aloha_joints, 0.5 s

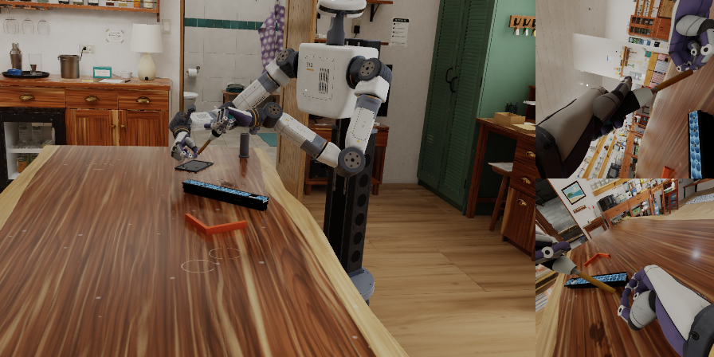R joints 35 30 -33 75 95 -52 7, 621 -100 87, -22 82 -52, 97 26 0, 0, tips 18 40 106, 19 53 108, 7 45 63, -10 43 56, -22 42 51. L joints 26 11 -40 109 -21 -50 2, 637 32 201, 82 21 -54, -53 65 -55, 0, tips 67 -95 78, 21 -32 80, 6 -26 65, -11 -25 57, -27 -27 52. Torso joints 666. Base. Camera 1687 1488 574, -64 -72 -28, -76 65 5
[0.461, 0.199, -0.693, 1.904, -0.375, -0.877, 0.037, 0.00, 0.067, -0.095, 0.078, 0.021, -0.032, 0.080, 0.006, -0.026, 0.065, -0.011, -0.025, 0.057, -0.027, -0.027, 0.052, 0.613, 0.523, -0.577, 1.306, 1.652, -0.903, 0.119, 0.00, 0.018, 0.040, 0.106, 0.019, 0.053, 0.108, 0.007, 0.045, 0.063, -0.010, 0.043, 0.056, -0.022, 0.042, 0.051, 0.666, 0.000, 0.000, 0.000]

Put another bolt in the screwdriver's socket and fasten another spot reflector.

[0.487, 0.223, -0.746, 1.892, -0.398, -0.892, 0.110, 0.00, 0.065, -0.095, 0.080, 0.022, -0.031, 0.076, 0.005, -0.030, 0.061, -0.012, -0.028, 0.053, -0.026, -0.027, 0.051, 0.614, 0.525, -0.578, 1.310, 1.651, -0.904, 0.124, 0.00, 0.018, 0.045, 0.103, 0.021, 0.047, 0.104, 0.007, 0.045, 0.063, -0.010, 0.043, 0.057, -0.022, 0.042, 0.051, 0.666, 0.000, 0.000, 0.000]
